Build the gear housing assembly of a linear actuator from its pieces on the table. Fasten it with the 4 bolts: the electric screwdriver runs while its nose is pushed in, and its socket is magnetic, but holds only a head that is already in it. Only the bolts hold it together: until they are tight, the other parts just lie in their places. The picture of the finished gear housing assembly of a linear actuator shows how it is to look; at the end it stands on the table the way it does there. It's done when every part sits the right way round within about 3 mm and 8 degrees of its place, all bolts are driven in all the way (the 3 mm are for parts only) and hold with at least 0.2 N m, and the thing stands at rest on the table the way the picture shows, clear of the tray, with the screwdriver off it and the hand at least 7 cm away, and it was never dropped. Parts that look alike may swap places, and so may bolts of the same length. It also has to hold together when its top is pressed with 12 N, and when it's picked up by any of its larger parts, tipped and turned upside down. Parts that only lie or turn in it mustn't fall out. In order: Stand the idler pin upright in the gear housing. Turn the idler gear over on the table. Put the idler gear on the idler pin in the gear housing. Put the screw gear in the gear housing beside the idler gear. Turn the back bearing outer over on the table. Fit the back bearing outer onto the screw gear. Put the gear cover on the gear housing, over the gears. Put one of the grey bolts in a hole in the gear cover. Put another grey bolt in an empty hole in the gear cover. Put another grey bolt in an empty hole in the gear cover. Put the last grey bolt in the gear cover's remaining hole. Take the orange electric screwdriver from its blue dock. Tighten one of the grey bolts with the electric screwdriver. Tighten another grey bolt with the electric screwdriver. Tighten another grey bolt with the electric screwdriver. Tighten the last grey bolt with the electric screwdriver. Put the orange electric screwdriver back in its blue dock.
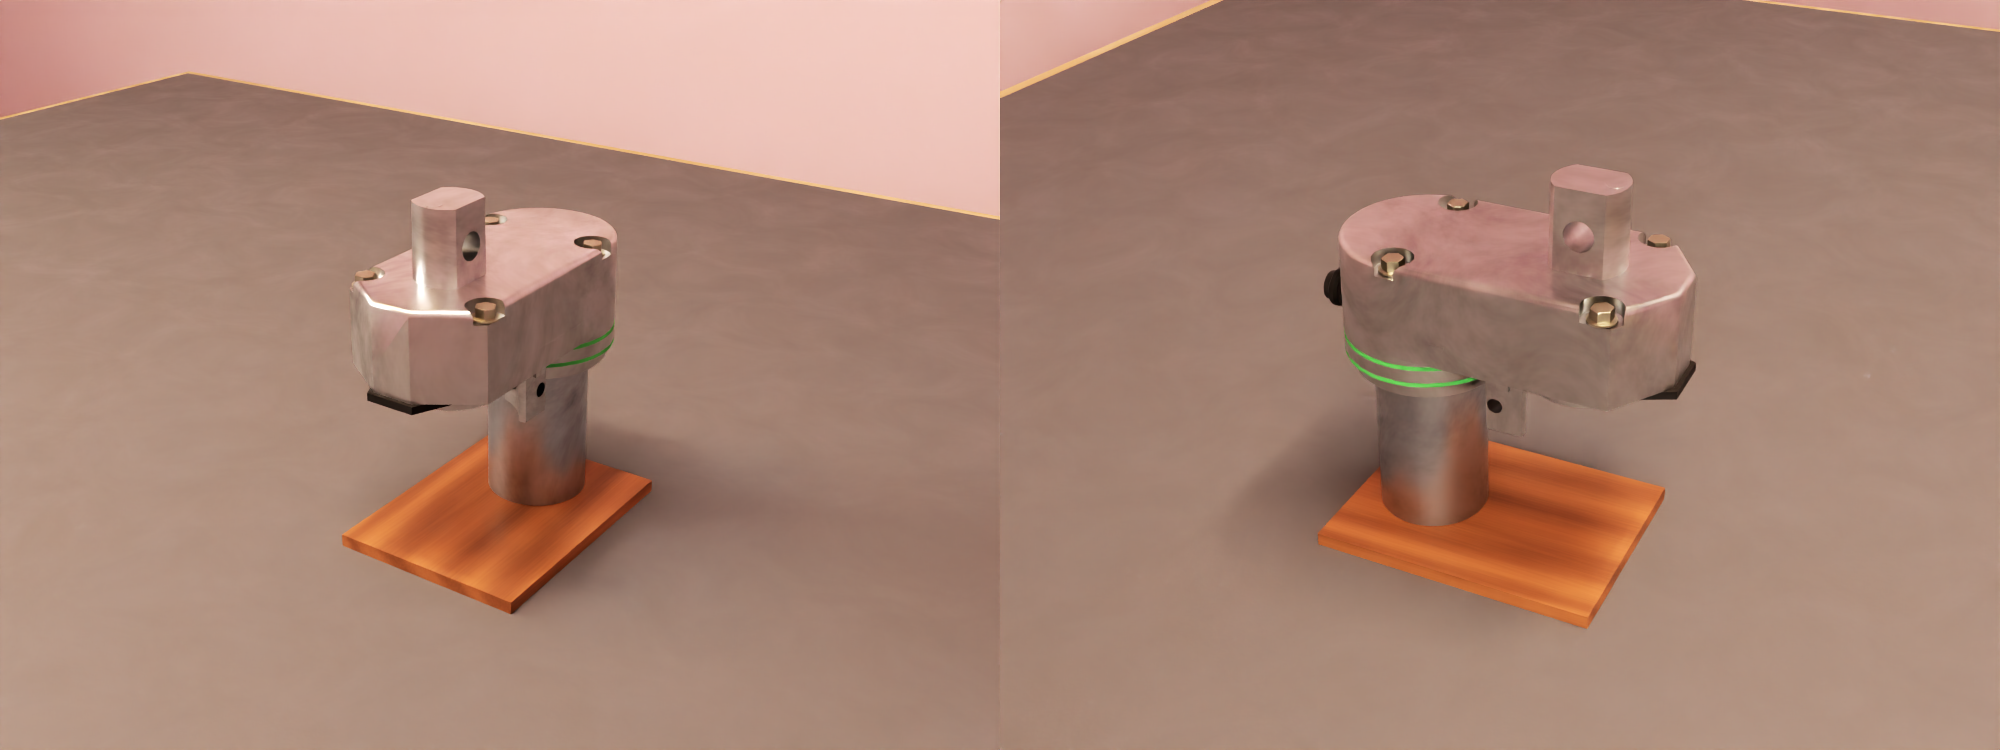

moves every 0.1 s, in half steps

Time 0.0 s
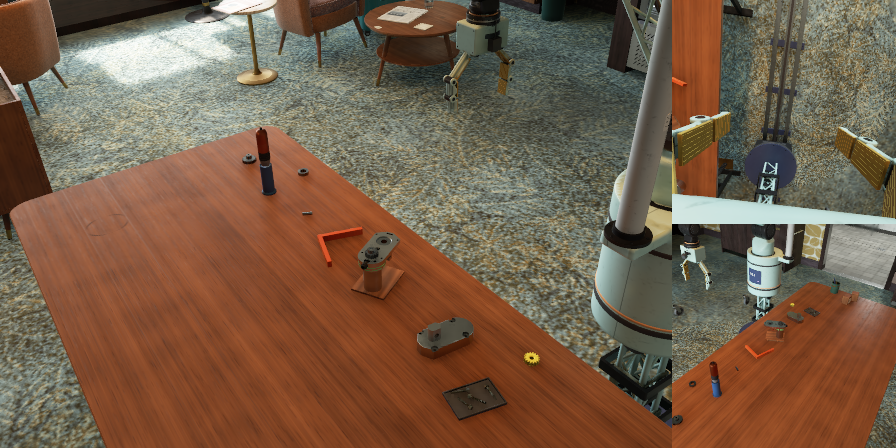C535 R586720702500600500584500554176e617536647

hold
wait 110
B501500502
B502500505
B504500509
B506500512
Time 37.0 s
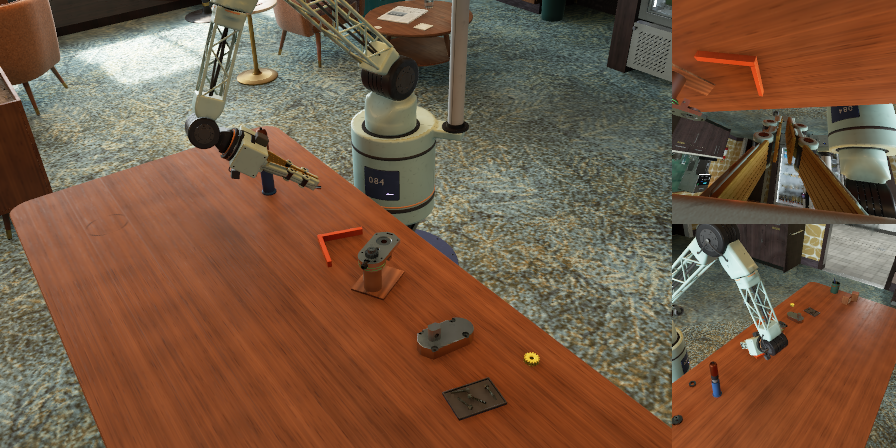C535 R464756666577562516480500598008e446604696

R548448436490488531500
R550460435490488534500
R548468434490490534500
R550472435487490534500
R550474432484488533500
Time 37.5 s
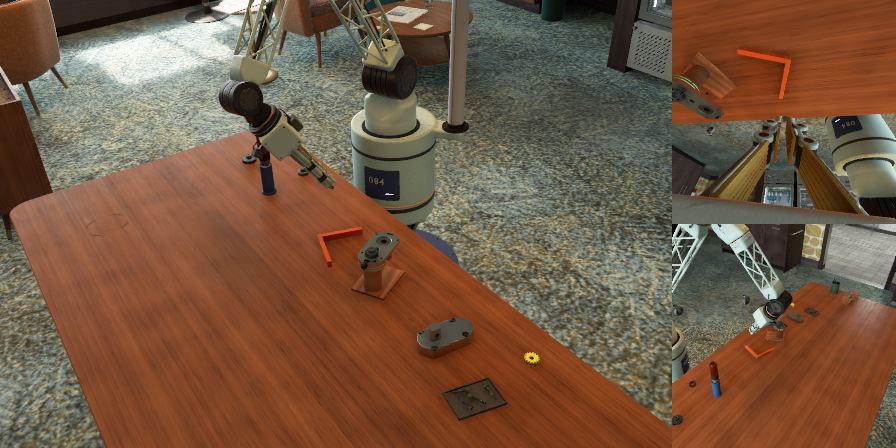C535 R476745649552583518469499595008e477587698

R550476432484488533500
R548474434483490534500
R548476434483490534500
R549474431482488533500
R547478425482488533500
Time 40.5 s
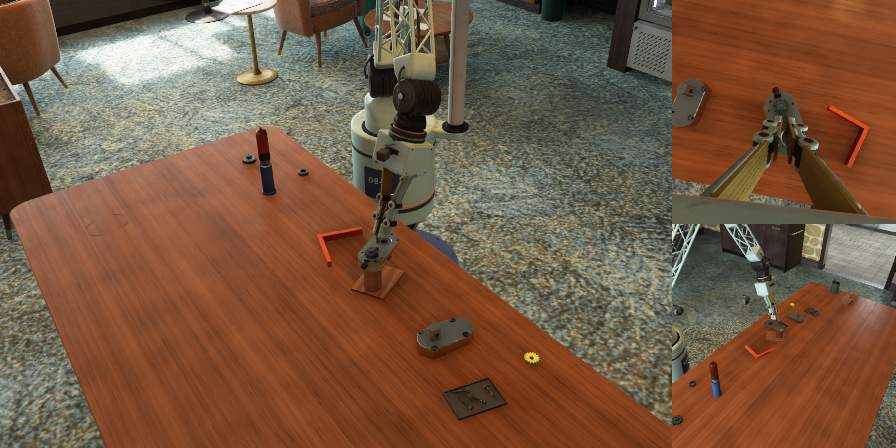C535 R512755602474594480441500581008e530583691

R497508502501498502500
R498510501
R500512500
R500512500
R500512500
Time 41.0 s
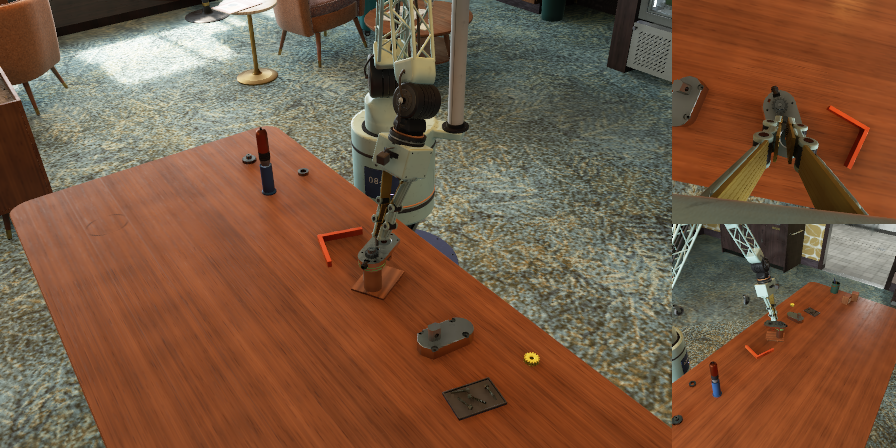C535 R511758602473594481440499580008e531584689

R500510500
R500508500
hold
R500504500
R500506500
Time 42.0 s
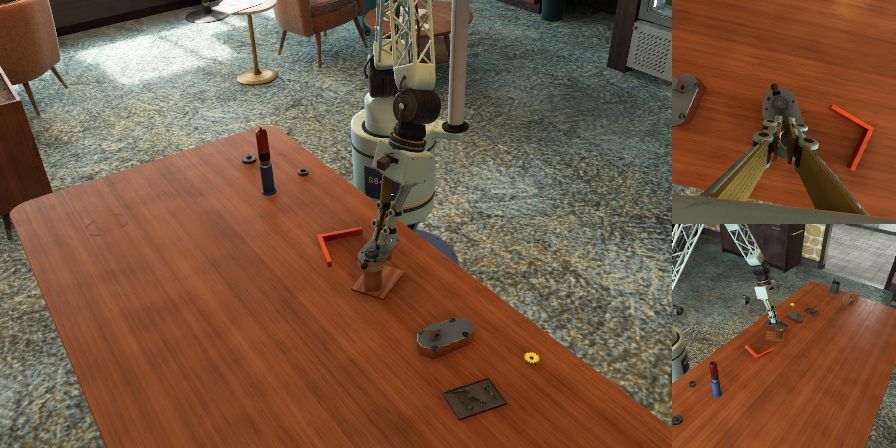C535 R511761602473594481440499580008e531585686

R500510500
R500508500
R498506501
R498506501
hold
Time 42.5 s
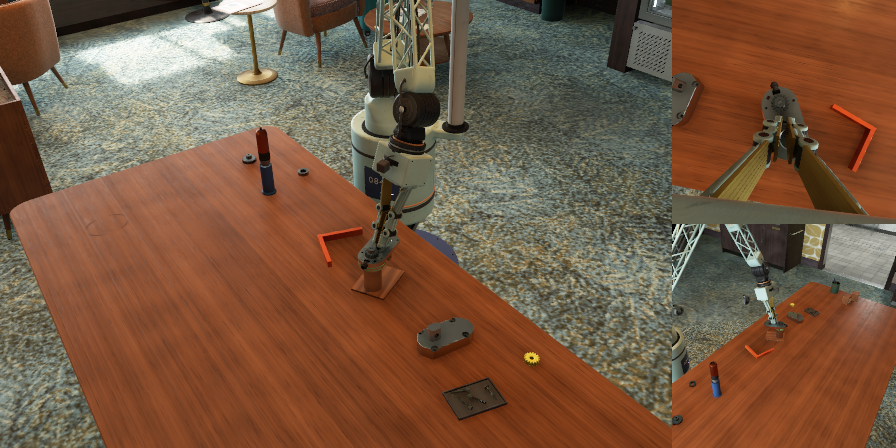C535 R511763602473594480440500580008e531586685

R500504500
hold
hold
hold
hold
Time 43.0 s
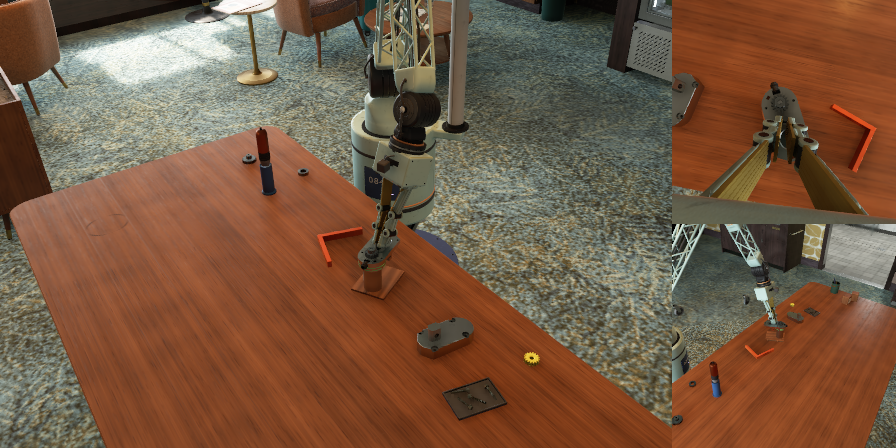C535 R511763602473594480440500580008e531586685

R500504500500500500515
hold
hold
hold
hold
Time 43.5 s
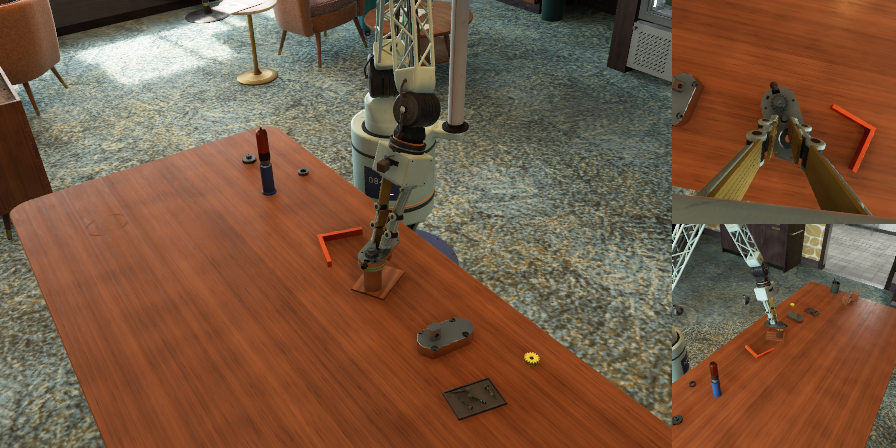C535 R511763602473594480440500580022e531586685

hold
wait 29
R500500500
R500496500
R502484499
R500470497
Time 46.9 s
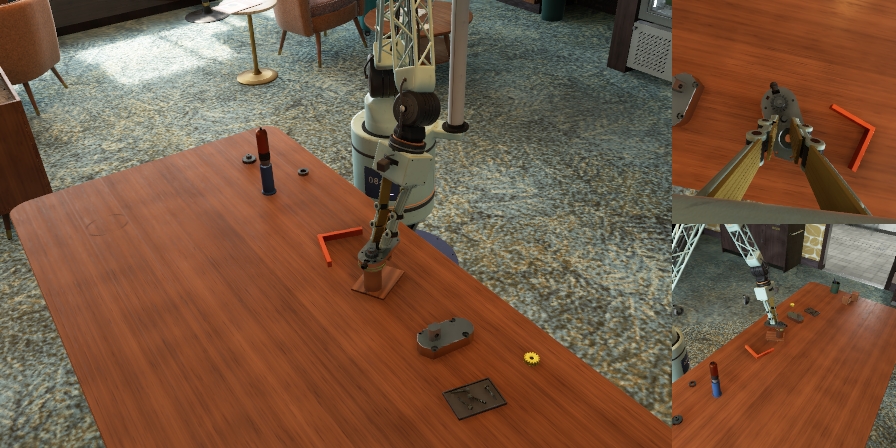C535 R511762602473594480440500580023e531585686

R499458498
R500452500
R500454500
R500462500
R499476498
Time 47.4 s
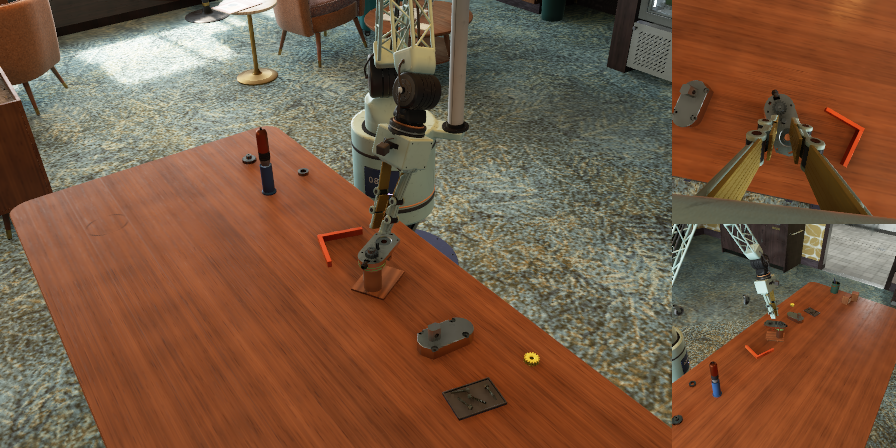C535 R511751602473594480440500580023e530581694

R500490500
R500498500
hold
hold
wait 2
B503505504
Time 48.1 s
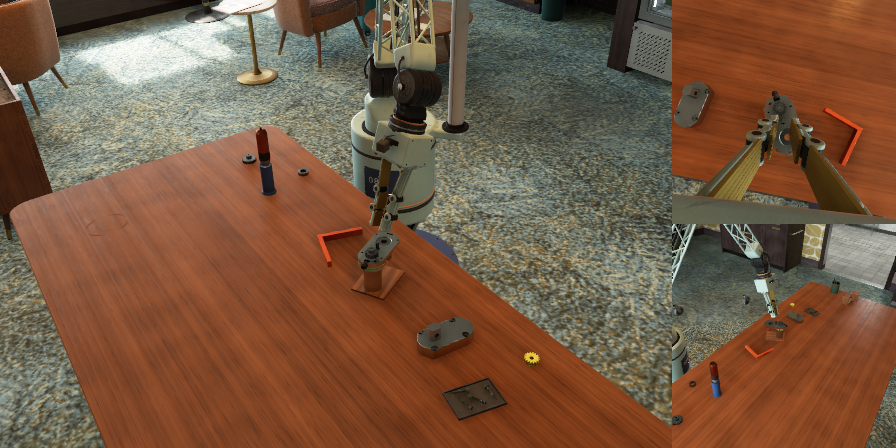C535 R511749602473594480440500580023e530580695

B510513510
B518523518
B524533524
B530540530
B537545535
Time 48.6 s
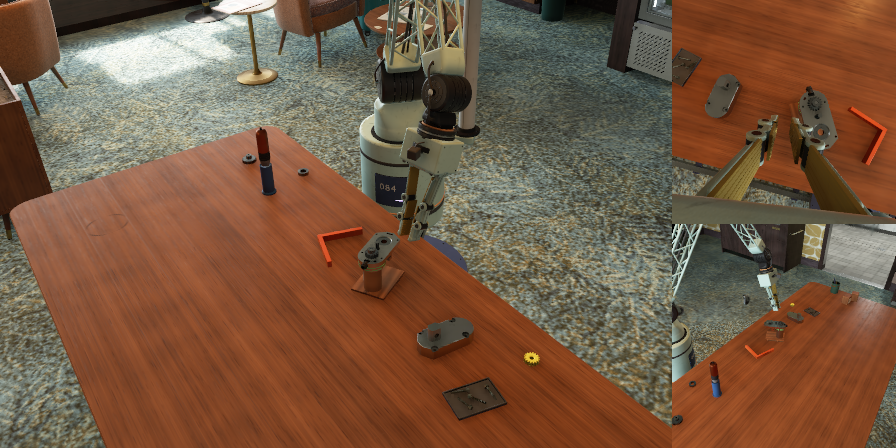C535 R532749588474594478435500576023e544580683

B542549539
R502500499502500499500 B545551541
R500500500 B547550541
B547547540
B546544539
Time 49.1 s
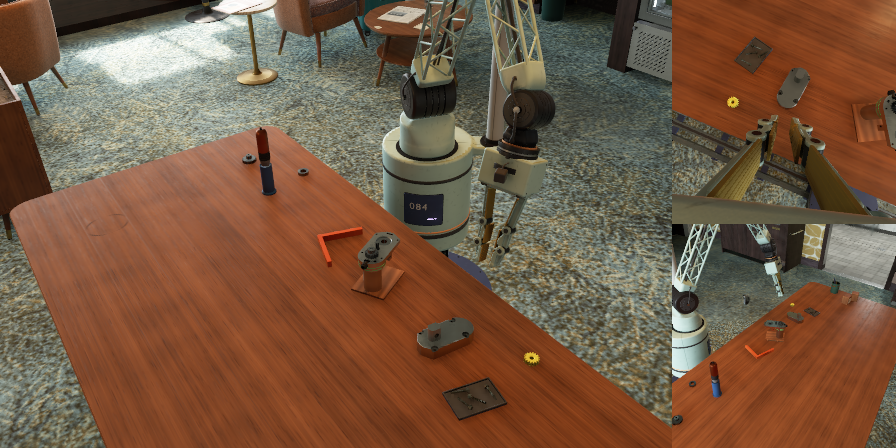C535 R575749560477594475425499566023e574580655

B543539536
B538532530
B531524524
B523517518
B513510511
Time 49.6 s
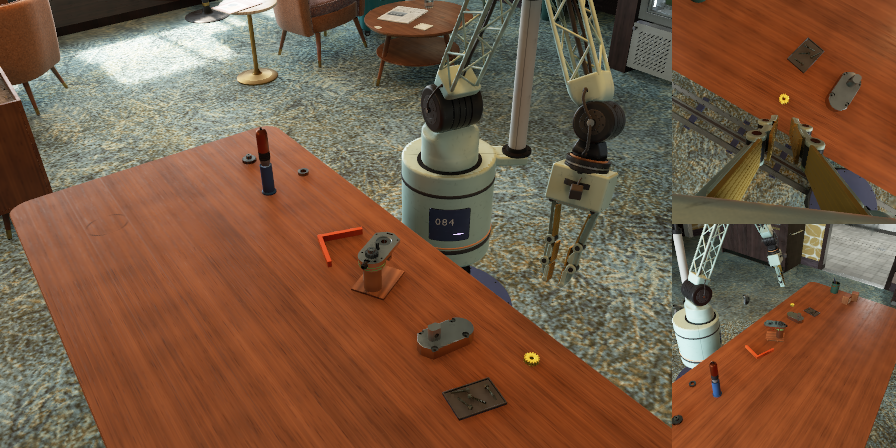C535 R606749542480594473418499558023e595580637

hold
hold
hold
hold
hold
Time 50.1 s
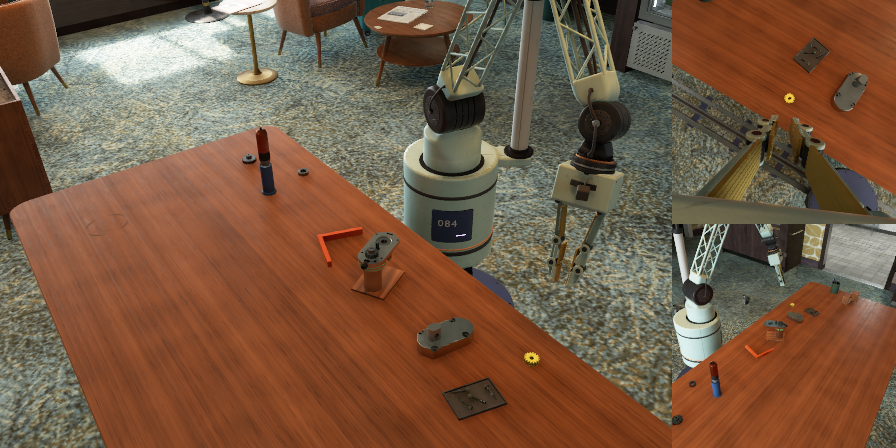C535 R608749541481594473418500557023e596580636

hold
hold
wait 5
R498504497502500499504
R493512493503502498500
R487528485507506495515
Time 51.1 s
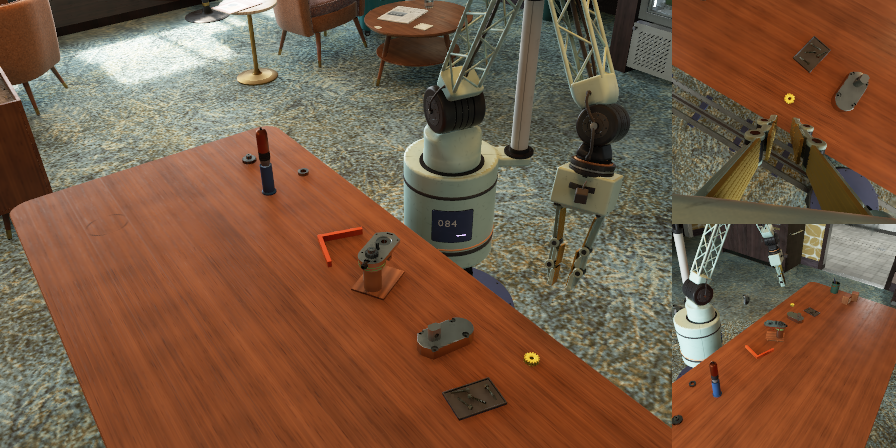C535 R607750541481595474418500557026e596581635

R479544478510508493500
R471560467513510491512
R464570460515514487500
R459580453516516484507
R456582453517516483500
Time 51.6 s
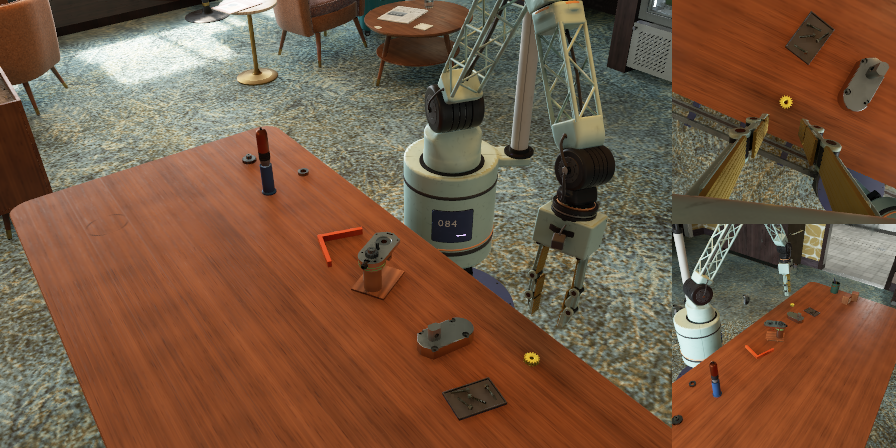C535 R598768531489599490426499567058e592591615

R461578456516514484500
R468566462511512485500
R474552470508510487500
R480536480504506492500
R489522488501504494500
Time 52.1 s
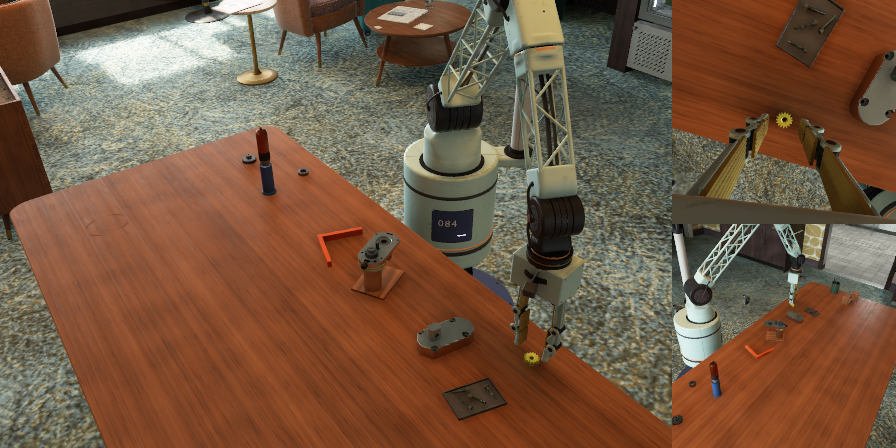C535 R591782523499600501432499573058e583605596

R497508495
hold
hold
hold
hold
hold
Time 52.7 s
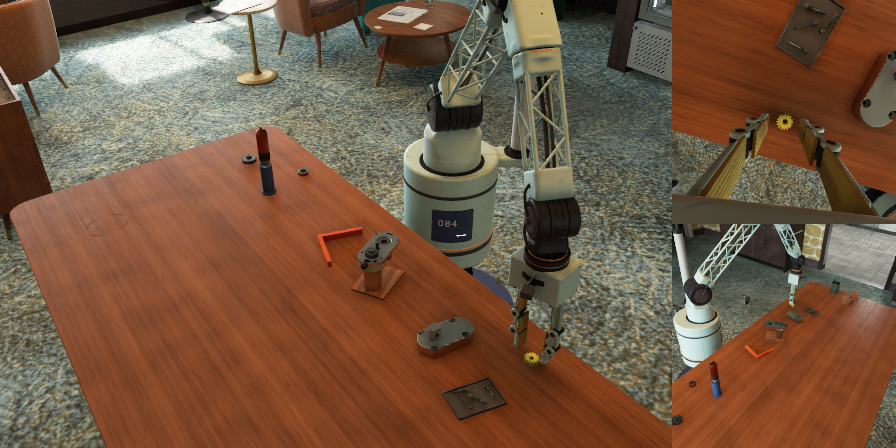C535 R591783522500600500433500574058e582606595

hold
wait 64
R500500500502500499500
R500500500505500497500
R499502498509502491500
R497502500512504486500
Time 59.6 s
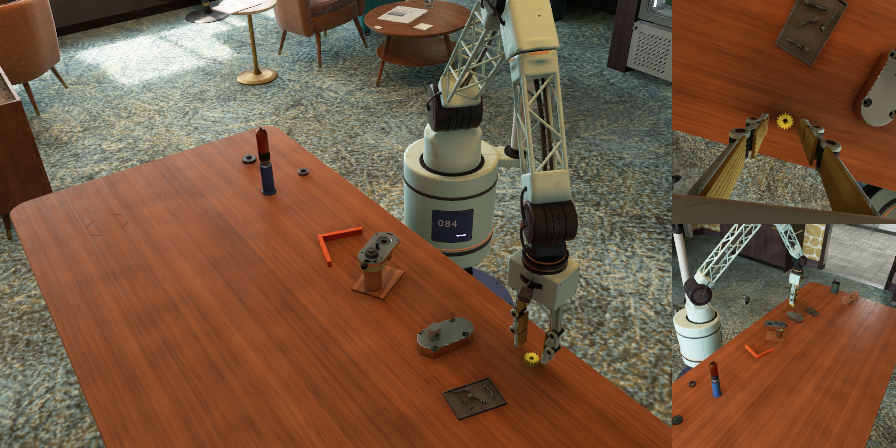C535 R591783522504600504433500575058e581607594

R497502500518504480500
R497502500521504475500
R497504500523506471503
R497502500524506468503
R499502498526506467503
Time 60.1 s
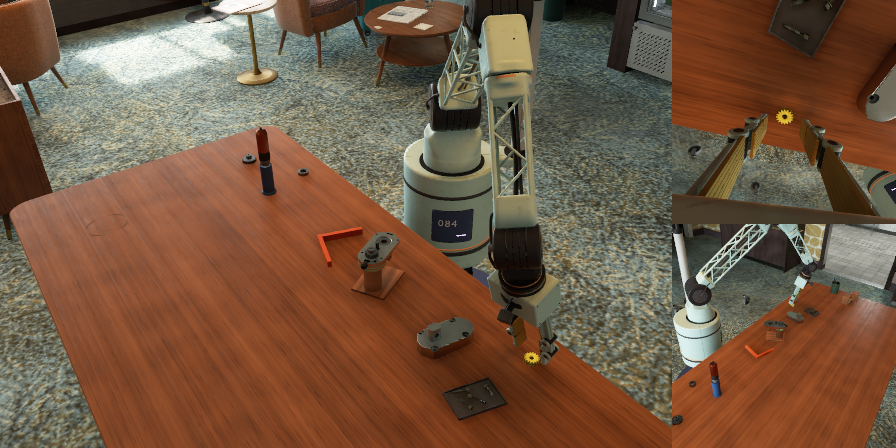C535 R590783522525594521437500577061e570615585

R499502498526506467495
R499504498524506468494
R498504501523506467500
R497504500523506467500
R497504500524506465500
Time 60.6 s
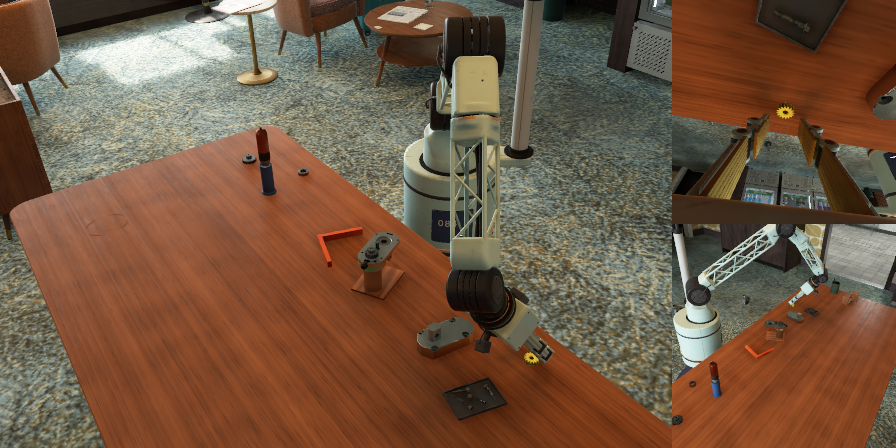C535 R590783522549579537440500580054e557631574

R496508498524506465500
R496516498523504467500
R496518498521504468496
R496520498519502472500
R496516498515502477500
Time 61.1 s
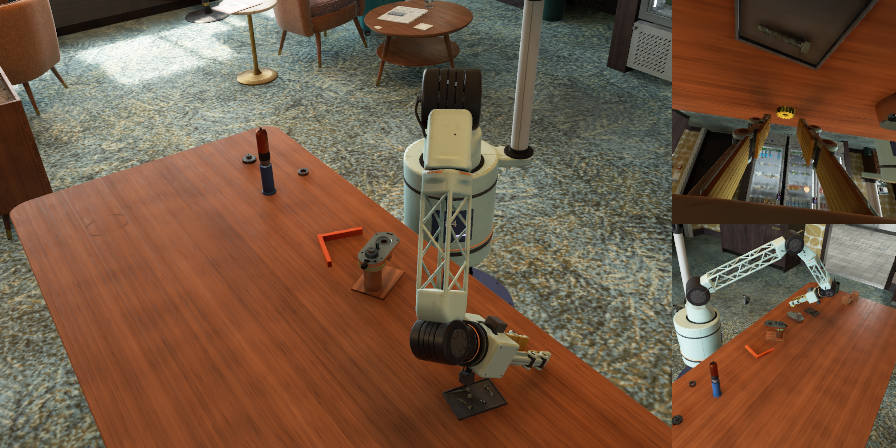C535 R588787521567557548442500582051e546652562

R500514500511502485500
R498508501507502490500
hold
hold
hold
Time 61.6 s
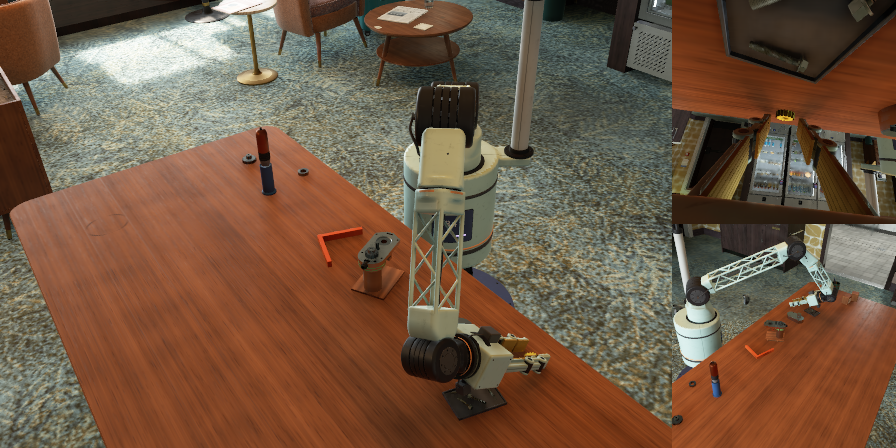C535 R588788521571550549443500582050e543660559

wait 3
R500502500
R500504500
R500506500
R500506500
R500506500
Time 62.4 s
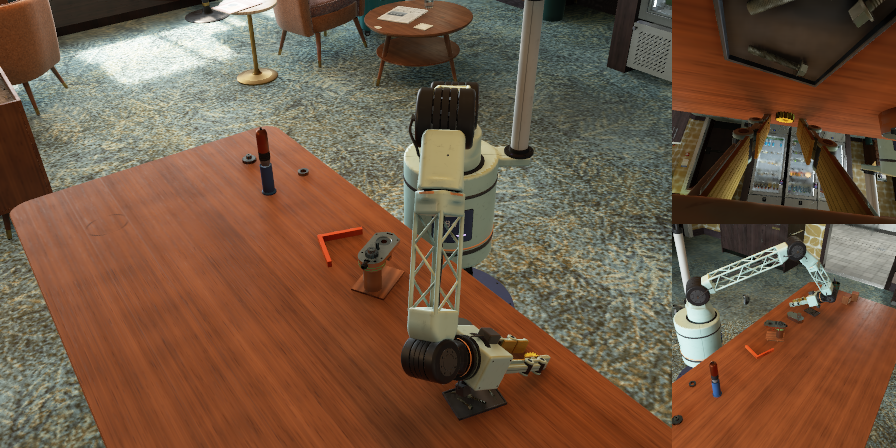C535 R588789521571550549443500582050e543661559

R500508500
R500508500
R500500500
hold
hold
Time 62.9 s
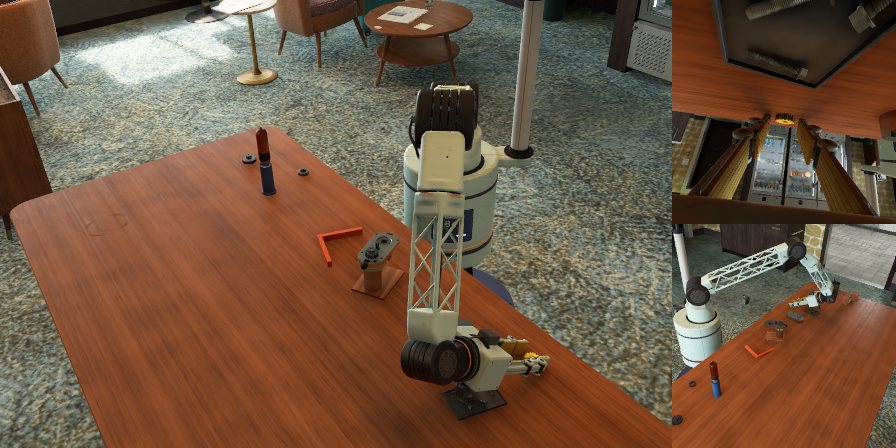C535 R588790521571550549443500582050e543661559

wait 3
R500500500500500500460
R500500500500500500460
R500500500500500500460
hold
R500500500500500500463
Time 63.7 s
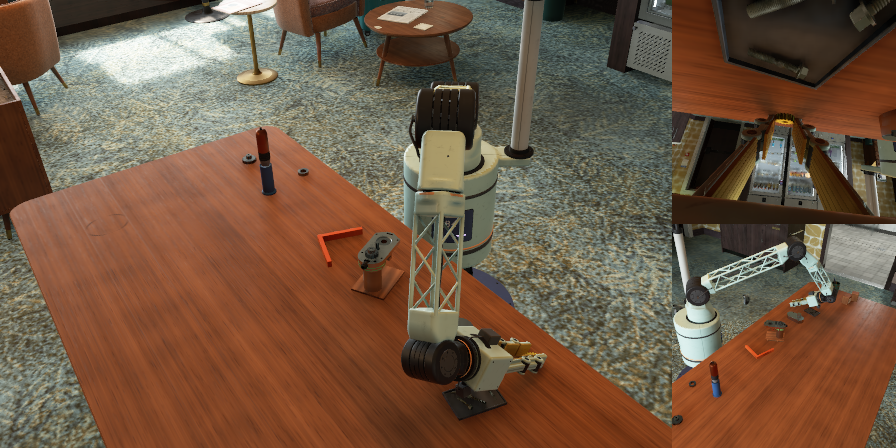C535 R588790521571550549443500582033e543661559

hold
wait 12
R500498500
R500496500
R500492500498500501500
R501490502496502505500
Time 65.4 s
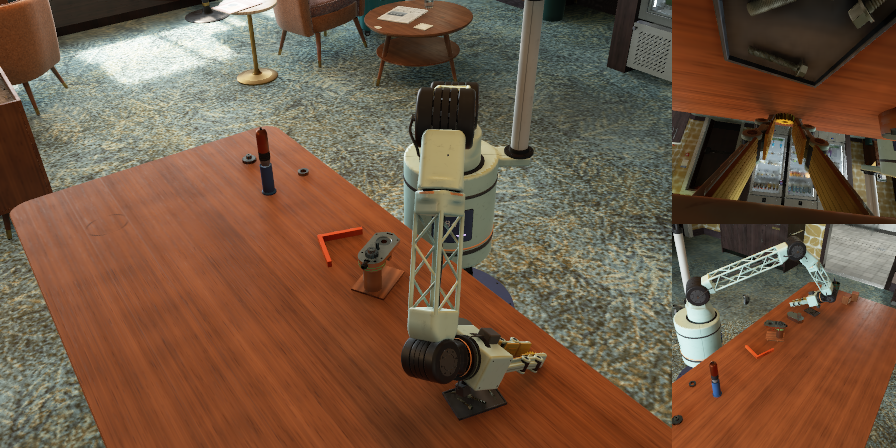C535 R588789521571551549443500582032e543660559

R502488503493504510500
R502486503488506518500
R504488502484508526500
R505488504482510530500
R505492504480512534500
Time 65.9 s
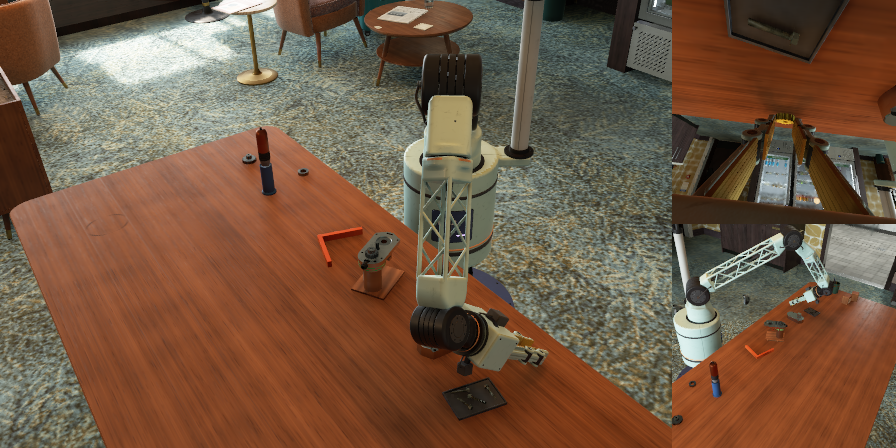C535 R589786522565565539449500586032e547644567

R505492504481512536500
R505492504481510536500
R505492504482510537500
R505494504482510537500
R507496503484512536500
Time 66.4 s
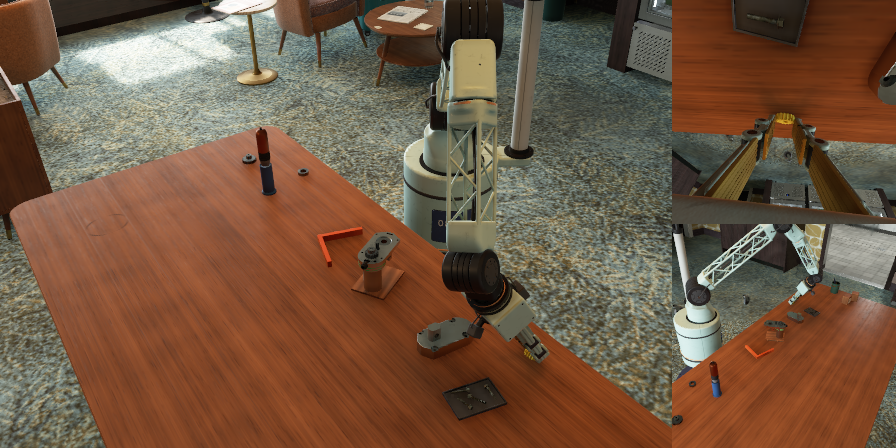C535 R591785523546586521458500591032e558622581

R507496503485510538500
R508496504487510536500
R510498503488512538500
R508500501488512538500
R508500501488512538500
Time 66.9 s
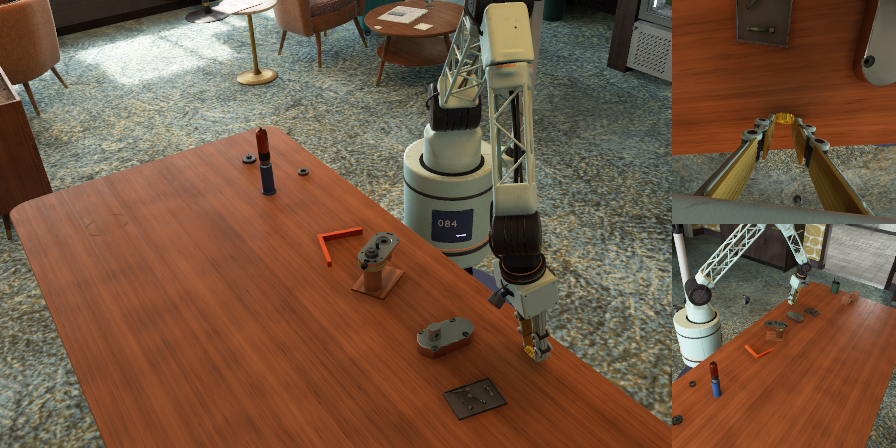C535 R592784524519598507468500595032e573609591

R507500500488510538500
R508502501491510539500
R507504500491512539500
R506504501492512537500
R506506501493512539500
